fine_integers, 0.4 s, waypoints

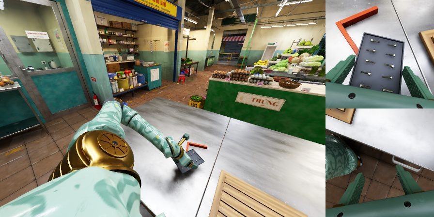R 420 -323 133, 10 18 -98, 87 -50 0, 64. L 433 365 59, 64 0 -77, 0 -100 0, 96. Base. Head 63 29. Camera 129 84 587, 40 78 -48, 89 -46 0
42009,-32300,13347,-26173,-15168,-2739,6428,43324,36460,5931,-29528,39,-10705,9579,0,0,0,10978,5016

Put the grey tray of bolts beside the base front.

42027,-32486,13265,-26143,-15150,-2750,6428,43282,36279,6271,-29548,9,-10731,8575,4111,-8074,1589,10952,5022
